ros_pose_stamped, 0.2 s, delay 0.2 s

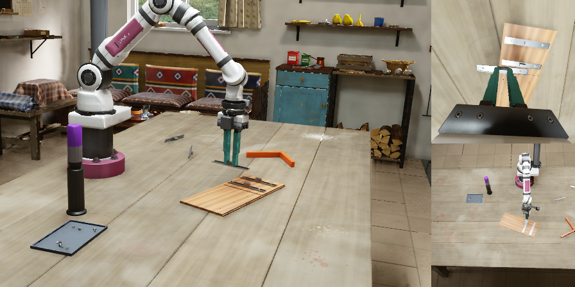R 415 26 836, 0 2 -100, 95 -31 -1, 17. Camera 752 -1339 1242, -26 93 -25, 96 28 4
pose: {position: {x: 0.4147, y: 0.0255, z: 0.8359}, orientation: {x: -0.809, y: -0.588, z: -0.004, w: 0.007}}
gripper: {position: 0.0168}

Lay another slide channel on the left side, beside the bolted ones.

pose: {position: {x: 0.4409, y: -0.0486, z: 0.8193}, orientation: {x: -0.820, y: -0.572, z: 0.001, w: -0.001}}
gripper: {position: 0.0000}
